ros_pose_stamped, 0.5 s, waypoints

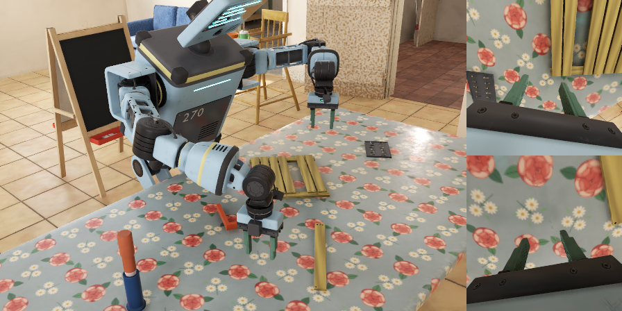R 645 -288 59, 1 0 -100, 94 35 0, 58. L 388 343 161, 0 0 -100, -87 -50 0, 58. Base. Camera 1319 -1015 810, -65 62 -43, 70 71 -4
right_pose: {position: {x: 0.6451, y: -0.2880, z: 0.0594}, orientation: {x: 0.568, y: 0.823, z: 0.001, w: 0.003}}
right_gripper: {position: 0.0578}
left_pose: {position: {x: 0.3879, y: 0.3435, z: 0.1612}, orientation: {x: -0.866, y: 0.500, z: 0.000, w: 0.002}}
left_gripper: {position: 0.0580}
base: {forward: 0.0000, left: 0.0000, turn_left: 0.000}

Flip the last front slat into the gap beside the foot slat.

right_pose: {position: {x: 0.6451, y: -0.2879, z: 0.0595}, orientation: {x: 0.568, y: 0.823, z: 0.001, w: 0.003}}
left_pose: {position: {x: 0.3881, y: 0.3437, z: 0.1613}, orientation: {x: -0.866, y: 0.500, z: 0.000, w: 0.002}}
base: {forward: 0.0059, left: -0.0013, turn_left: 0.101}
